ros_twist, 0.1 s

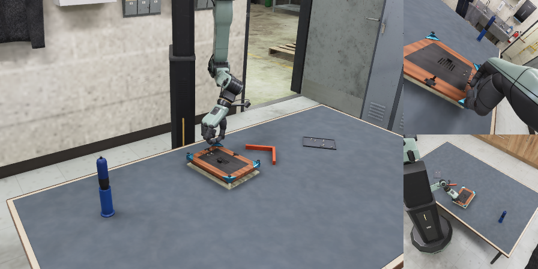R 12 -367 59, 0 -7 -100, -79 -61 4, 1, tips 22 42 129, 24 71 131, 8 52 90, -14 48 79. Base. Camera -156 -1847 836, 7 89 -44, 100 -7 1

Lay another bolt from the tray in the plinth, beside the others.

twist: {linear: {x: 0.000, y: 0.000, z: 0.019}, angular: {x: 0.00, y: 0.00, z: 0.00}}
gripper: {position: 0.001}
thumb: {thumb_x: 0.000, thumb_y: 0.000, thumb_z: 0.000}
index: {index_x: 0.000, index_y: 0.000, index_z: 0.000}
middle: {middle_x: 0.000, middle_y: 0.000, middle_z: 0.000}
ring: {ring_x: 0.000, ring_y: 0.000, ring_z: 0.000}
cmd_vel: {linear: {x: 0.000, y: 0.000}, angular: {z: 0.00}}
